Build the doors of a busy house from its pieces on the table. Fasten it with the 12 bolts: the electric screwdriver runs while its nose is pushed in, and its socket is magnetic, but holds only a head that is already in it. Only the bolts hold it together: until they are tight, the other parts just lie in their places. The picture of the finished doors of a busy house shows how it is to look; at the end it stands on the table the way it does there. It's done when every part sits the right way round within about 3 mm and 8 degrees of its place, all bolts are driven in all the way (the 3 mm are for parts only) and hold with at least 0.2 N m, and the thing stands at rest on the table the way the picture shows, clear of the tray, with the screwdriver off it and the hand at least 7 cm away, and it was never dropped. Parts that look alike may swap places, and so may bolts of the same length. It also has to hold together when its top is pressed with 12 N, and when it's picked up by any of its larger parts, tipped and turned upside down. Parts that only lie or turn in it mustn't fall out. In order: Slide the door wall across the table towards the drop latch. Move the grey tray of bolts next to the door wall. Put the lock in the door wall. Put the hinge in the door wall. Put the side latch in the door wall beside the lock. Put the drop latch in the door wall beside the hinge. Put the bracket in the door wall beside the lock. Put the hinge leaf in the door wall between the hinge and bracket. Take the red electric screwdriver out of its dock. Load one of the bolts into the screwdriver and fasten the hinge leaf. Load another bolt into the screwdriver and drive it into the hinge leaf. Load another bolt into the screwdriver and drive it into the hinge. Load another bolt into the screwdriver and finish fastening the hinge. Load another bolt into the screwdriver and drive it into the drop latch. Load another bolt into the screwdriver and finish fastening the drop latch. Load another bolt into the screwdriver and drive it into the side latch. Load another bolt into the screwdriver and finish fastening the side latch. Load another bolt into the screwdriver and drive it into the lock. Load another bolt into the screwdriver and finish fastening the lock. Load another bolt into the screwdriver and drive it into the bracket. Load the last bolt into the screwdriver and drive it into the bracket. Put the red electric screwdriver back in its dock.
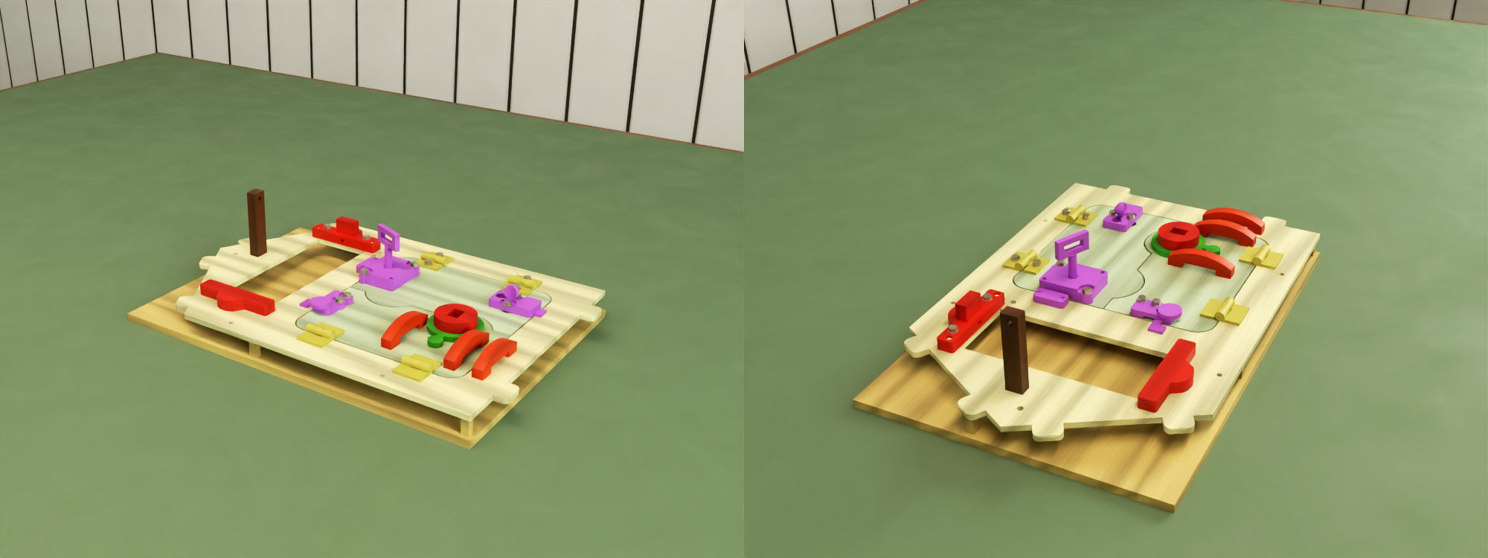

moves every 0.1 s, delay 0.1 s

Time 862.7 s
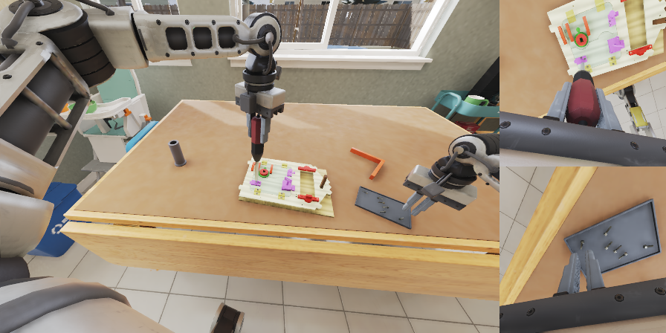C542 R615605317500600500431500572010e615555245 L505562345501600501571500430034e437508319 E520542

hold
hold
hold
hold
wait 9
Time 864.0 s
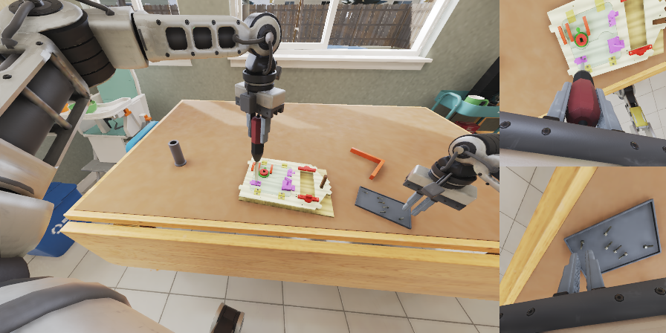C542 R615605317500600500431500572010e615555245 L505562345501600501571500430034e437508319 E520542

hold
hold
hold
hold
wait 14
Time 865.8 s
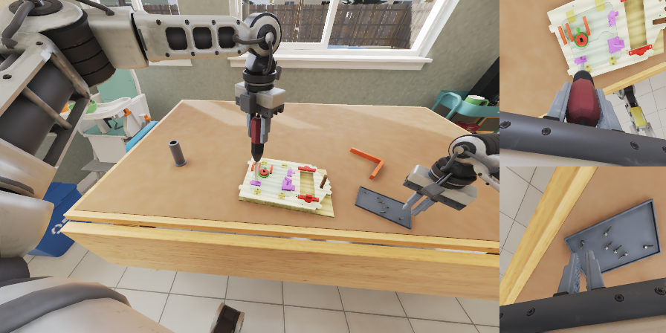C542 R615605317500600500431500572010e615555245 L505562345501600501571500430034e437508319 E520542

hold
hold
hold
hold
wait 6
